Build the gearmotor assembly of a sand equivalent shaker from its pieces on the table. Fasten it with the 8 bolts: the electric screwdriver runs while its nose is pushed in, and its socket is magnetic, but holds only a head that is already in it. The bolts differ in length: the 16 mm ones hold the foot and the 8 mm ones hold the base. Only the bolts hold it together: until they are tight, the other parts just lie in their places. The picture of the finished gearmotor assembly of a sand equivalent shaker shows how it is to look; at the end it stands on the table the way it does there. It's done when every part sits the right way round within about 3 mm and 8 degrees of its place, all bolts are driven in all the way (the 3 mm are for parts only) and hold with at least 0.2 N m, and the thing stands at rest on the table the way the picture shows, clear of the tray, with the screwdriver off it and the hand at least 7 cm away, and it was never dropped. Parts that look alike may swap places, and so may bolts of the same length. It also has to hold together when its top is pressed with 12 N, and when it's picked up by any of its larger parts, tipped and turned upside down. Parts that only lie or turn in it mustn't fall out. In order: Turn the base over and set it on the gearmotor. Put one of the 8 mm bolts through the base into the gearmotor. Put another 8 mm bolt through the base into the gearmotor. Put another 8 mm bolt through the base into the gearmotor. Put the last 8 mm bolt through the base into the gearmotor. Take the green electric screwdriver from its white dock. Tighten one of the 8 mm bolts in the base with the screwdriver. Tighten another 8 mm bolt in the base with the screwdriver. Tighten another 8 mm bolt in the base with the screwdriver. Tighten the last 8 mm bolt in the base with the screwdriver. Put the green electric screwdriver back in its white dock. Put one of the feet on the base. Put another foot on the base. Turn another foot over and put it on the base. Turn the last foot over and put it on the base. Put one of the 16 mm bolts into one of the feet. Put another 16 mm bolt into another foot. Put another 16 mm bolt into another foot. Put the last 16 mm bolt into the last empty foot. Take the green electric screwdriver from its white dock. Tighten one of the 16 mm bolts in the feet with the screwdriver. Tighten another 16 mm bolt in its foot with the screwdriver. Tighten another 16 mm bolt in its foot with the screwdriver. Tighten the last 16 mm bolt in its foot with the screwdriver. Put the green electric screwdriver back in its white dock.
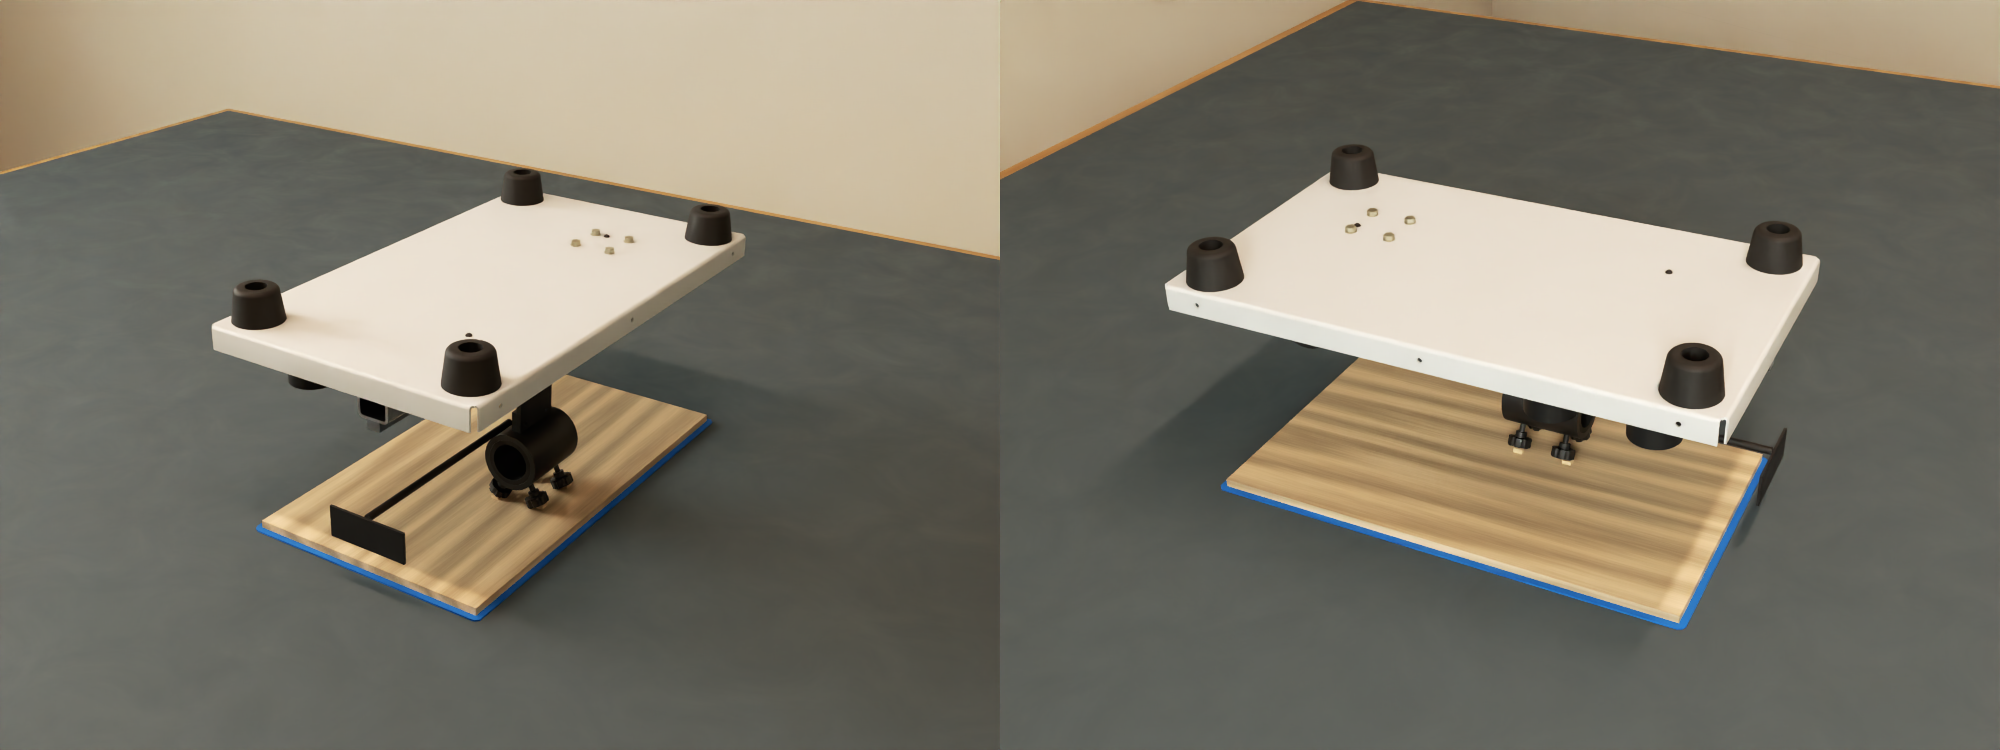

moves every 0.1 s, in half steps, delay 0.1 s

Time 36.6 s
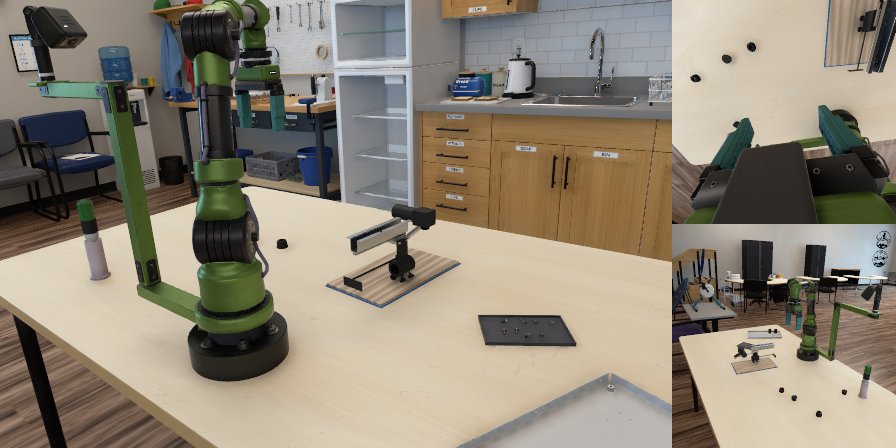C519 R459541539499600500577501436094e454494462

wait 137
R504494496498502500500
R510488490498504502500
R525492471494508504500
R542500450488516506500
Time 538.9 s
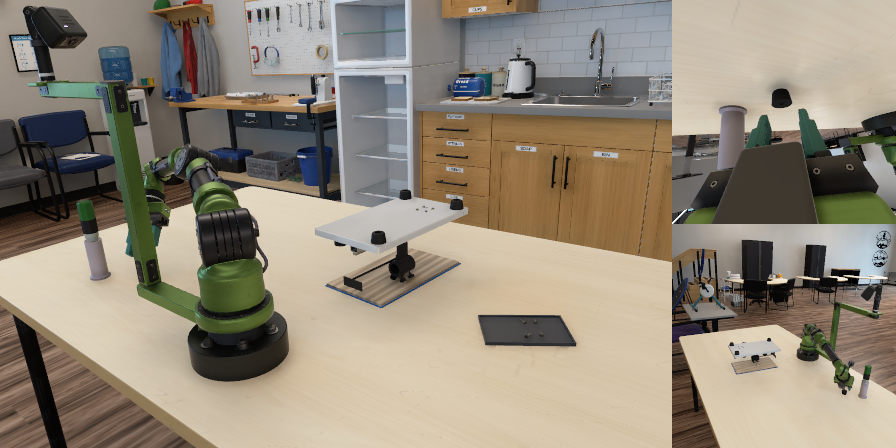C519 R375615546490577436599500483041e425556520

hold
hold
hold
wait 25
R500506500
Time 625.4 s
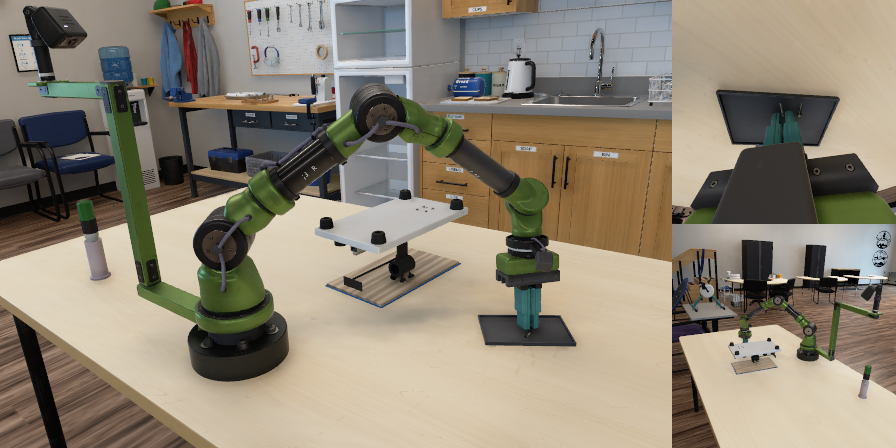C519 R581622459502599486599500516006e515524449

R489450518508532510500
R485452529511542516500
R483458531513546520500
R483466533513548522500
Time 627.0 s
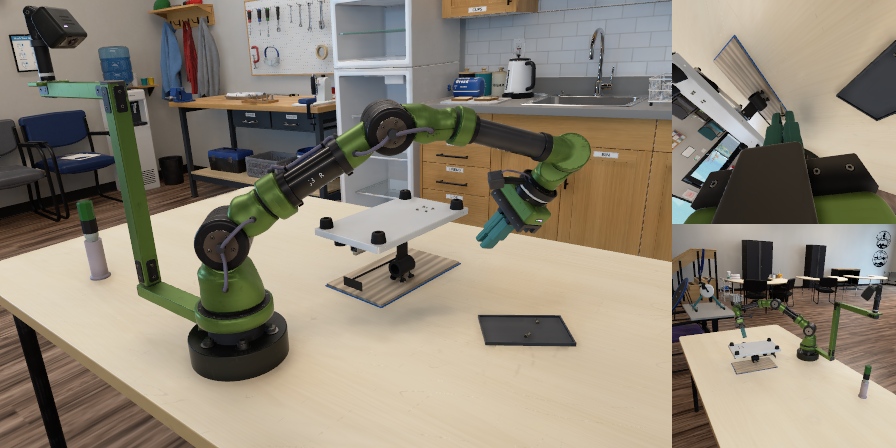C519 R567592487449576540520556420006e520531453

R484466549505540536500
R484466551505540538500
R486466553505538540500
R488468554505536540500e496494500
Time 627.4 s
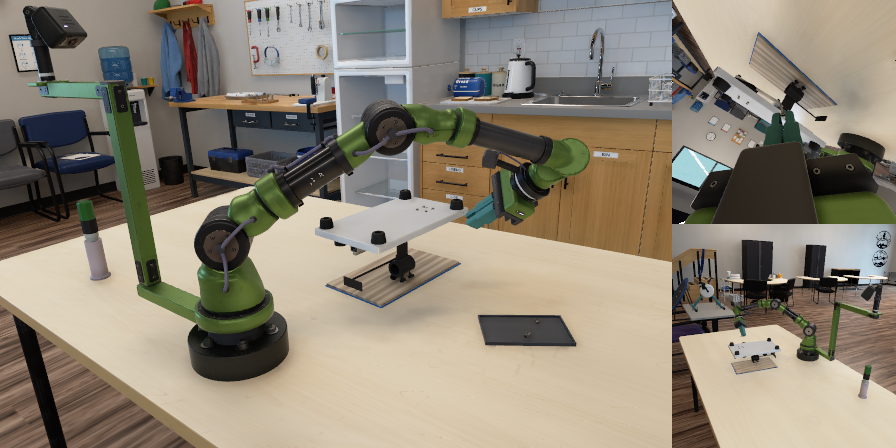C519 R563584498445559559479558422006e519530454

R490470554505536540500
R494472554506534542500
R498474556506532544500
R500476556506532544500
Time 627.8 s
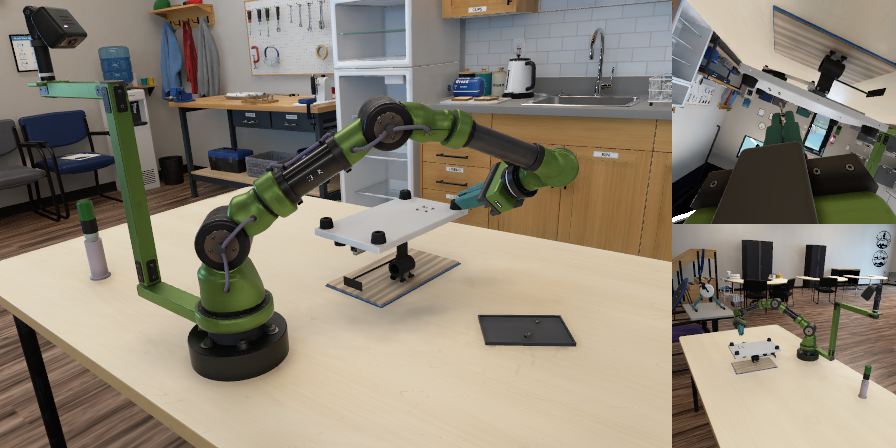C519 R561578510447539575442549434006e519529456

R502478558506530544500
R506482558506528546500
R508488558508526548500
R510496558508524548500
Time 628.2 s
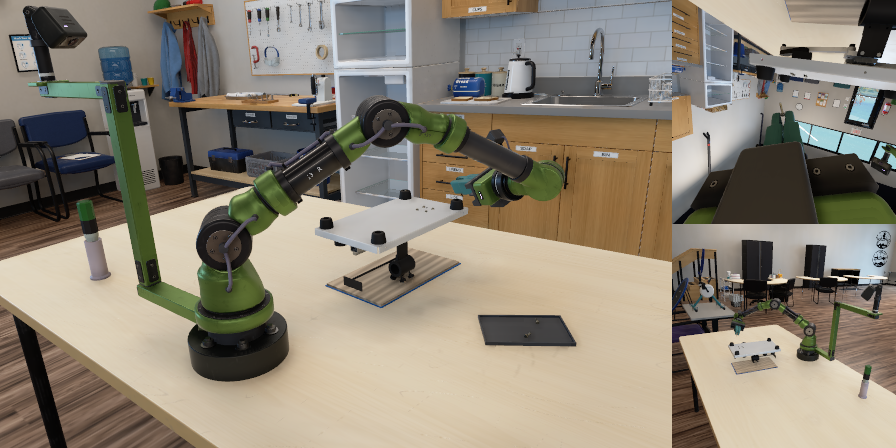C519 R561573523455518587416526451006e518529461

R512504556510522546500
R510516542507516534500
R505524526505510520500
R502524512502504508500
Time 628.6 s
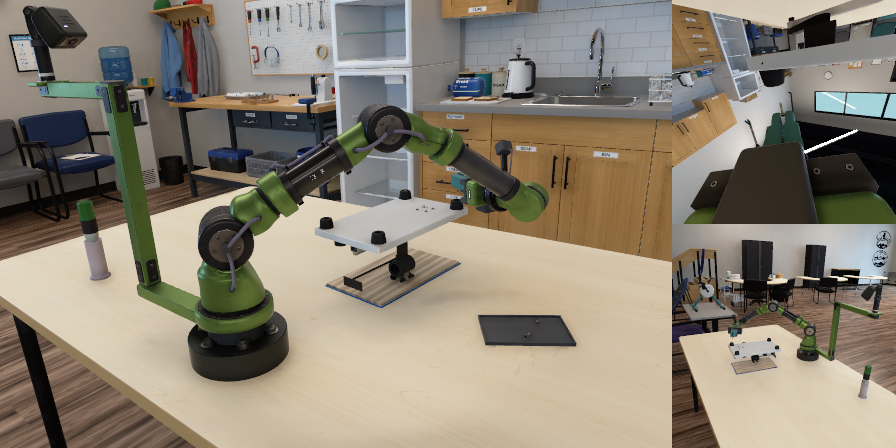C519 R563575533464501593407502464006e520534466

R500518504
R500508500500500500500
hold
hold
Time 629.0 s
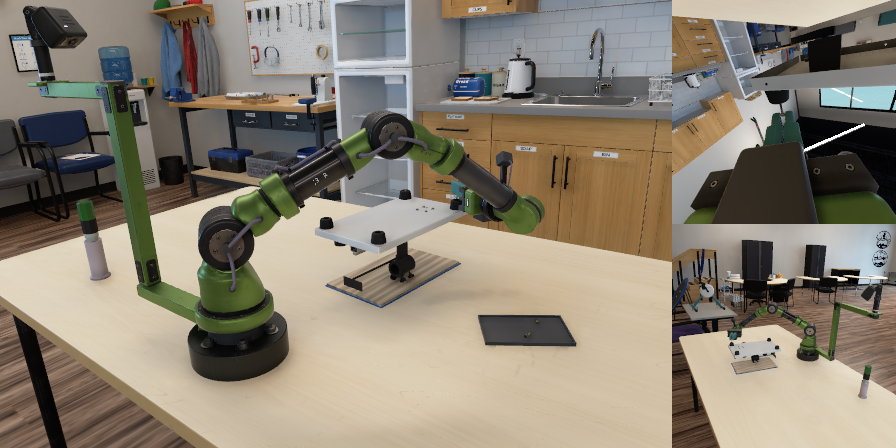C519 R563578534465499594406500465006e520535466

R500500500
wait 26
R500502500
R500504500502500500500
R500508500
R500510500
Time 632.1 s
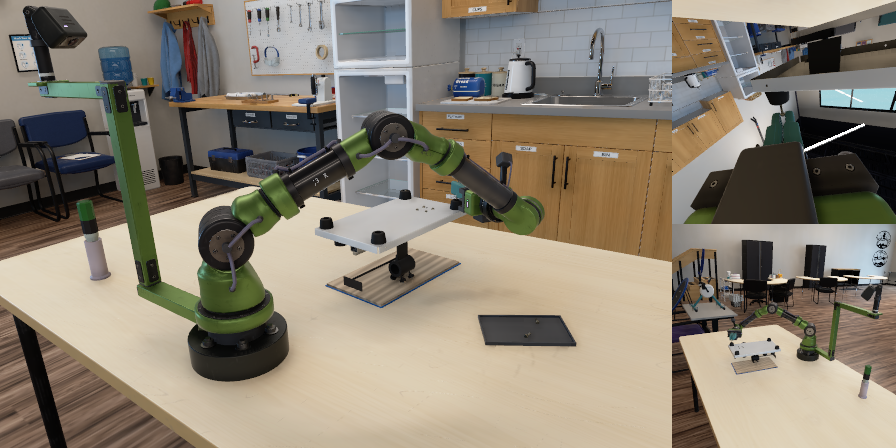C519 R563579534465498594406500465006e521536466

R500510500
R500508500
R500508500
R500506500
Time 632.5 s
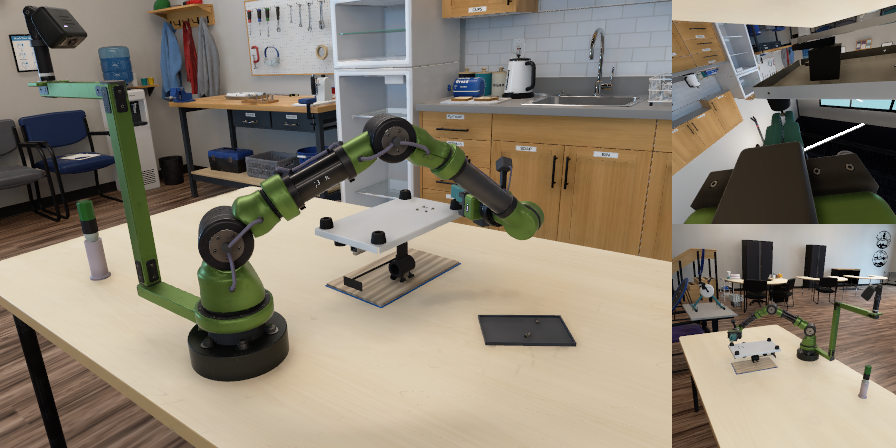C519 R563581534465498594406500465006e521537466

R500506500
hold
R500502500
R500502500
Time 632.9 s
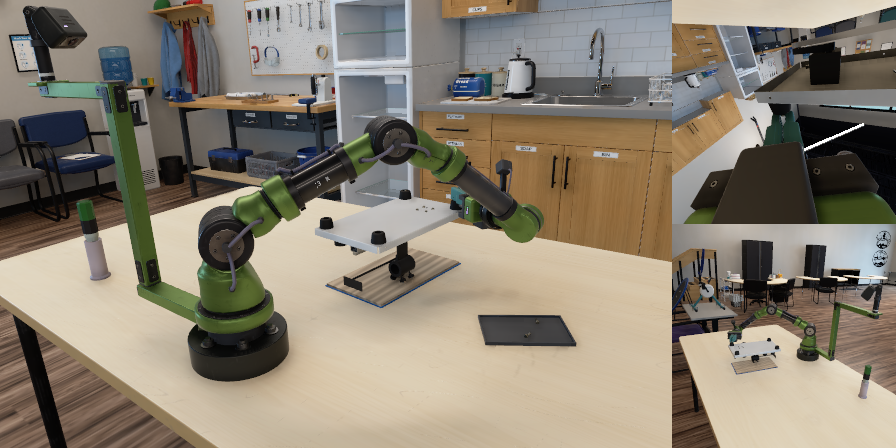C519 R563582534465498594406500465006e522538466

hold
hold
hold
hold
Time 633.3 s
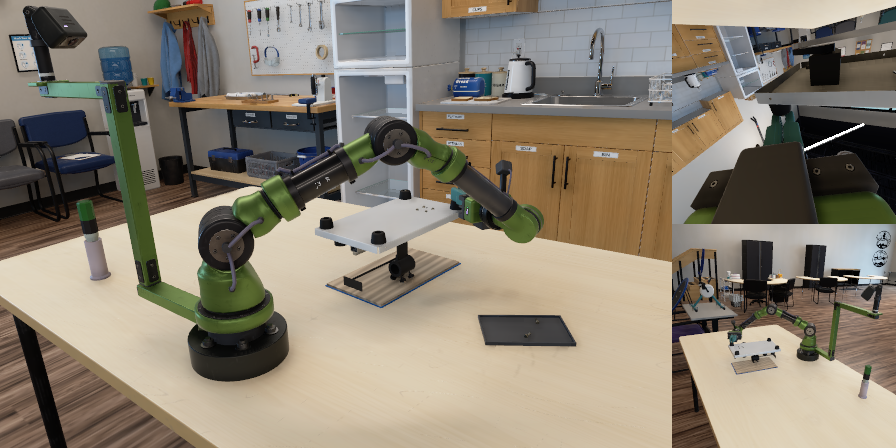C519 R563582534465498594406500465006e522538466

hold
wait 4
R500502500500500500505
hold
hold
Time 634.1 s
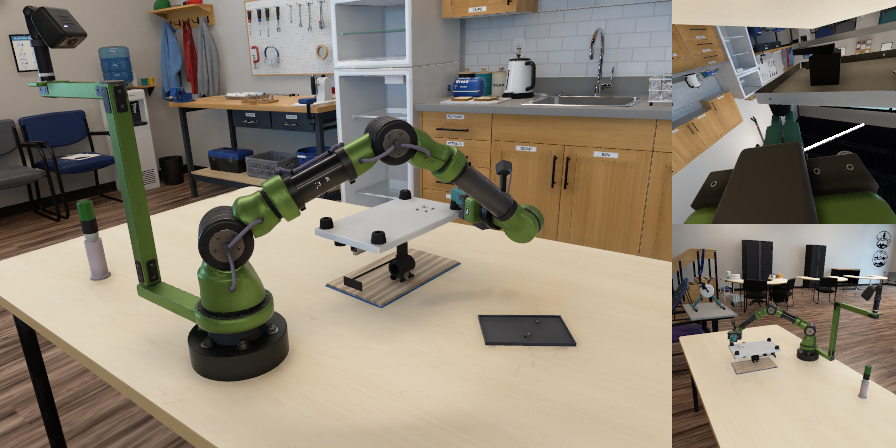C519 R563582534465498594406500465006e522538466

hold
hold
hold
hold
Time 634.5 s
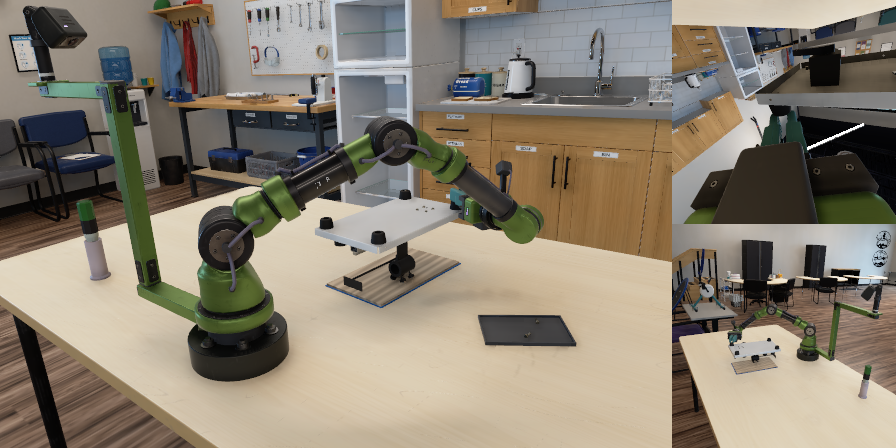C519 R563582534465498594406500465011e522538466

hold
hold
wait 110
R500492500
R500482500
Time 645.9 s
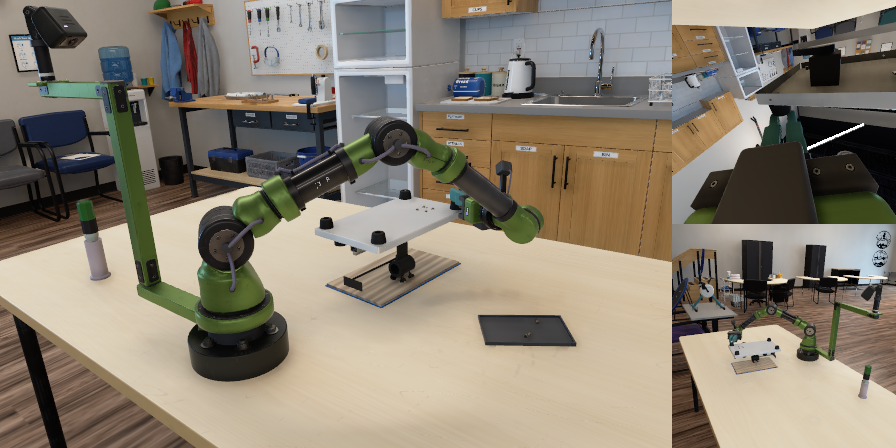C519 R563582534465498594406500465011e522537466

R500470490496496492500
R501464474491490480500
R502472456489484468500
R502486446487478460504
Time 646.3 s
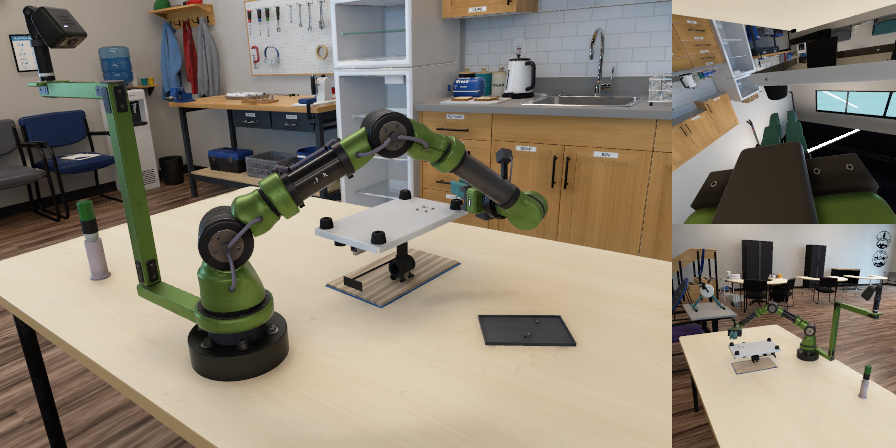C519 R564576530461506592408508460011e520533463

R502500442486474458500
R504510440488472458503
R504518440490470458500
R506524440490470458500
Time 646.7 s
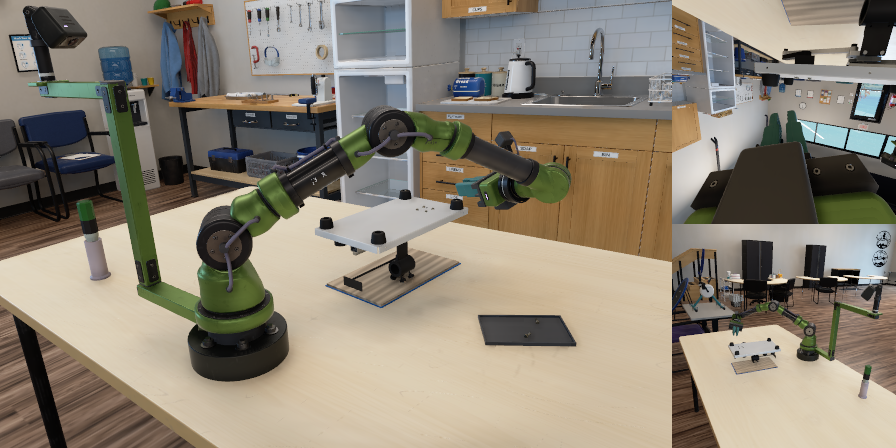C519 R564577517450529581424531442015e521534458

R506528442490470458500
R506530444492468458504
R508532444495468460500
R510532444495466462506
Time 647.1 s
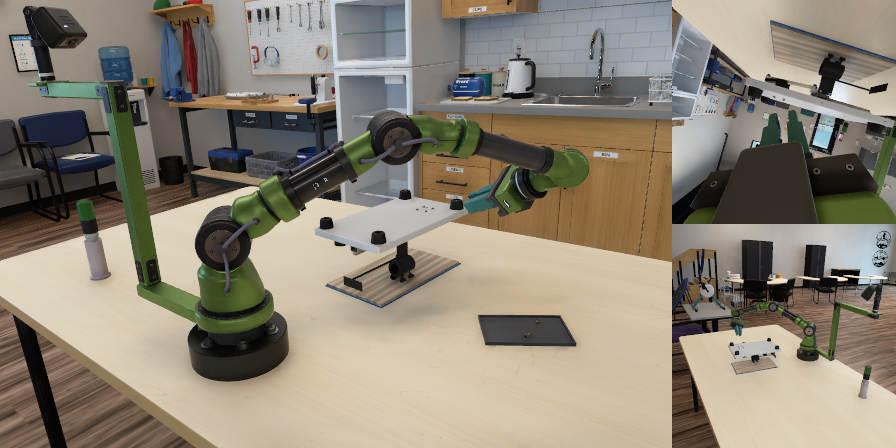C519 R566583505445551566453547425014e522536455

R510532442493464462500
R510534444493464462506
R512534446495464462500
R514534445495462464500
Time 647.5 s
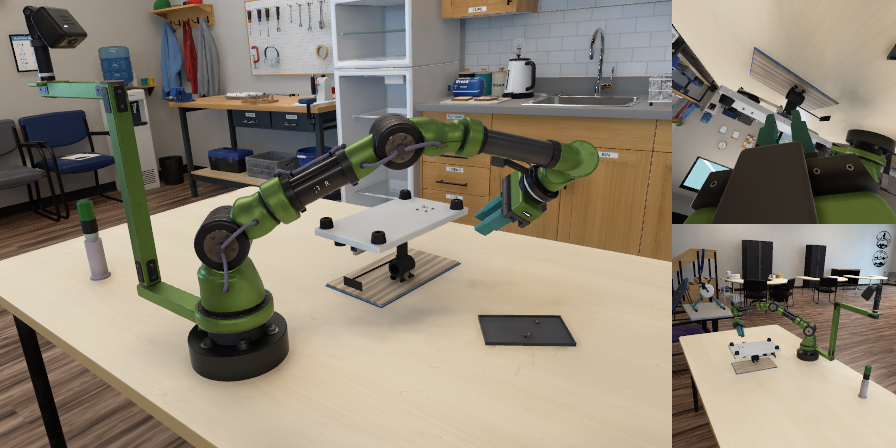C519 R569590492448569549489552415022e522535453

R514534447493460466500
R514532449493460468504
R516530451493458468500
R518530451493458470500
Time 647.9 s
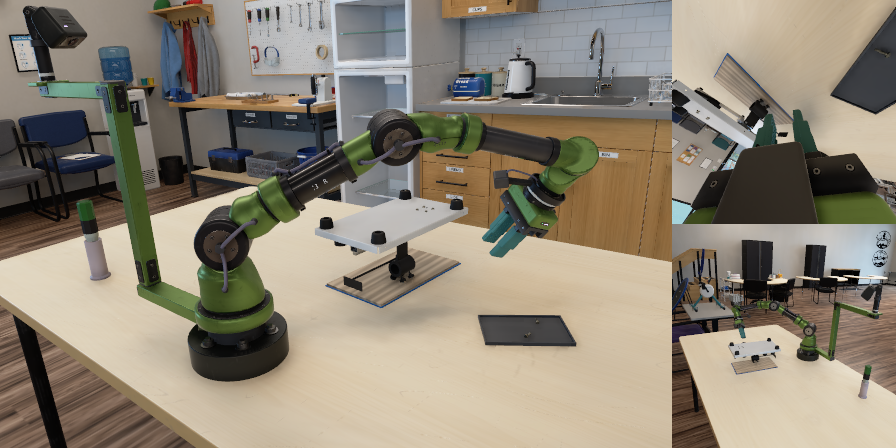C519 R572597481455584531528546416026e521533452

R518530455493458472500
R518528455491458472500
R520526457491456472500
R523526459489456472505
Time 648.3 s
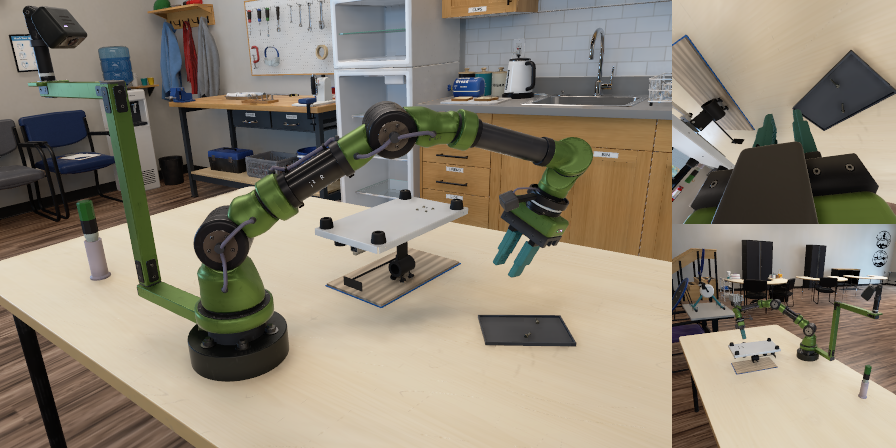C519 R576604471468594513562531428026e519530452

R523528463489456474500
R523528463487456476500
R525532463485456479500
R523538465485456481497
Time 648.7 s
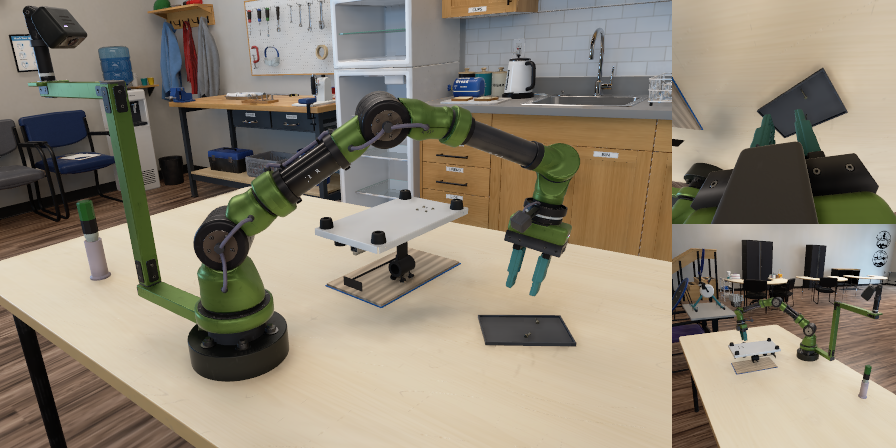C519 R581610463485599496587512452031e517526452

R517540475489468484500
R511536486494482490500
R506528496
R500518500498498500500
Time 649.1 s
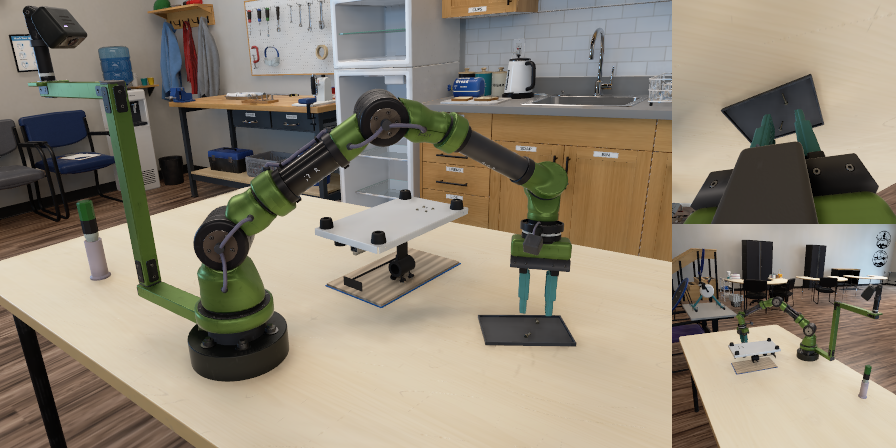C519 R585618458496599487596500471028e518527452

R500510500
hold
hold
hold
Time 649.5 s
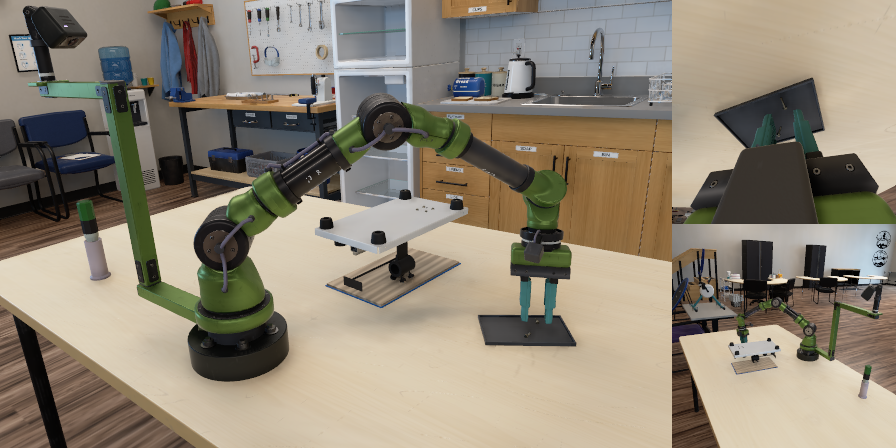C519 R585620458496599487596500471028e518528452

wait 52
R500500500500500500497
R504502500500490500500
R506502500500478500500
R506504498500480500500
R502508498500492500497
